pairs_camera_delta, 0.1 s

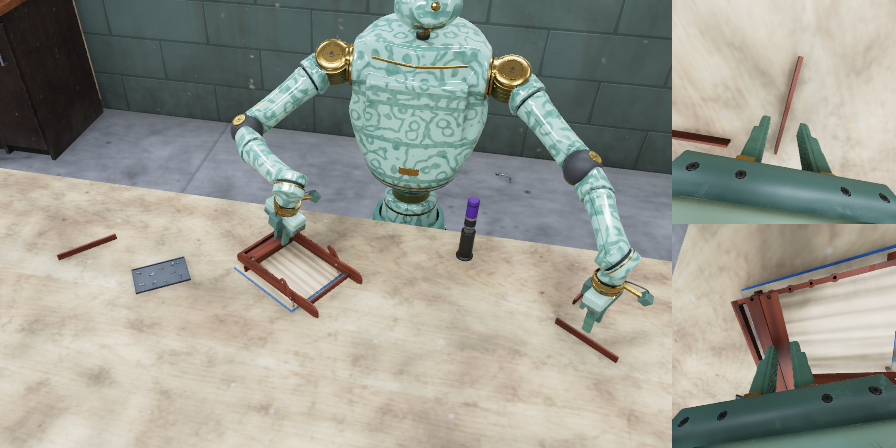R -148 37 1691, -17 64 75, 69 62 -37, 18. L 614 235 1487, 1 76 65, -74 44 -51, 36. Base. Camera 1214, 0 -76 -65

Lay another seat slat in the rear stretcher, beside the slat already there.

R: position x=-1 y=+6 z=+8 rotation rx=+0.0 ry=-0.4 rz=-0.3 grip=-5 | L: position x=+0 y=+0 z=+0 | base forward=+0 left=+0 turn_left=+0.0
